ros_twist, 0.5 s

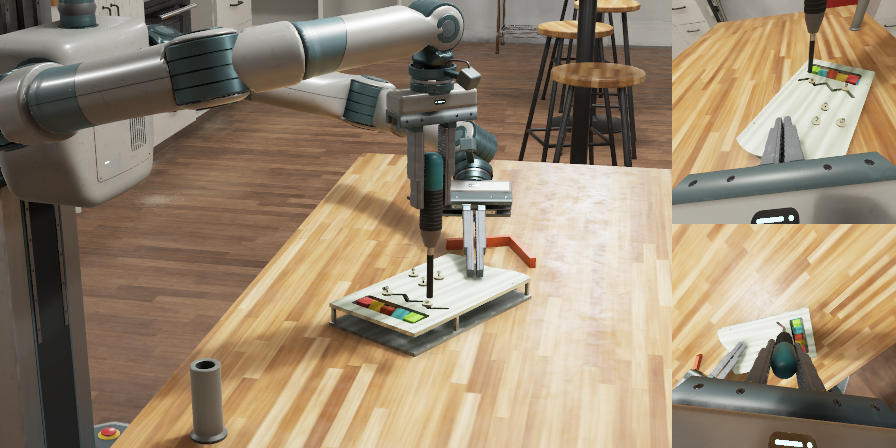R 721 -119 217, 0 0 -100, -71 -70 0, 35. L 760 30 55, 22 -76 -61, -96 -27 0, 4. Base. Camera 1136 -1682 720, -32 89 -32, 94 34 -1

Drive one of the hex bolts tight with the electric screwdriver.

right_twist: {linear: {x: -0.001, y: 0.002, z: -0.017}, angular: {x: 0.00, y: 0.00, z: 0.00}}
right_gripper: {position: 0.000}
left_twist: {linear: {x: 0.000, y: 0.000, z: 0.000}, angular: {x: 0.00, y: 0.00, z: 0.00}}
left_gripper: {position: 0.007}
cmd_vel: {linear: {x: 0.000, y: 0.000}, angular: {z: 0.000}}
